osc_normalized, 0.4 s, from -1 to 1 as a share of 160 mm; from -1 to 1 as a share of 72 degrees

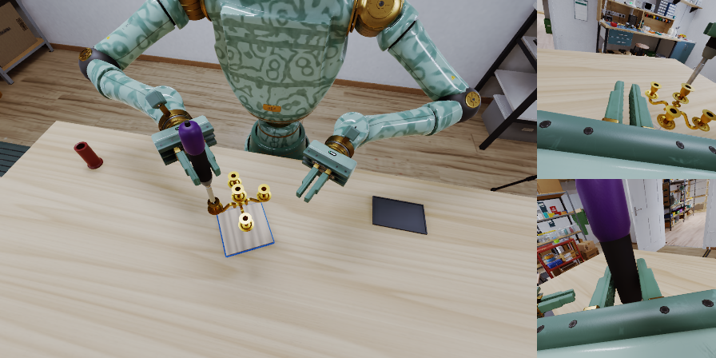R 578 -39 306, 72 70 0, 70 -72 1, 29. L 525 147 215, 90 -42 -10, -42 -91 0, 10. Base. Camera 827 130 690, -56 -12 -82, -21 98 0

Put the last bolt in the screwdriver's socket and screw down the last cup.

[-0.002, -0.004, -0.017, 0.000, 0.000, 0.000, 0.97, 0.000, 0.000, 0.000, 0.000, 0.000, 0.000, 0.82, 0.000, 0.000, 0.000]
